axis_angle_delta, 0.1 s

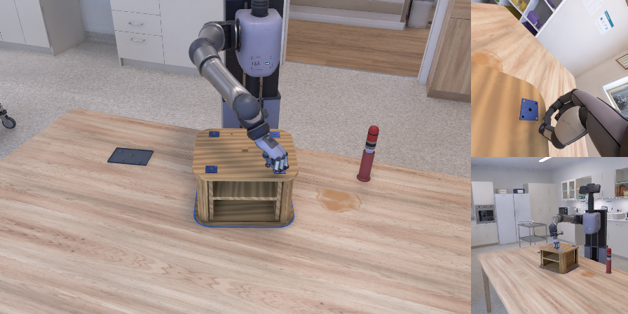R 673 -48 199, 0 0 -100, 71 70 0, 0, tips 15 34 90, 16 45 91, 6 36 59, -8 34 53. Base. Camera 1640 -278 912, -82 10 -56, 11 99 1

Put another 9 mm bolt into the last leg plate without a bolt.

position: -0.6 0.5 -0.2; thumb: 0.0 0.1 0.0; index: 0.0 -0.1 0.0; middle: 0.0 0.0 -0.1; ring: 0.0 0.0 0.0
base: 0.0 0.0 0.0
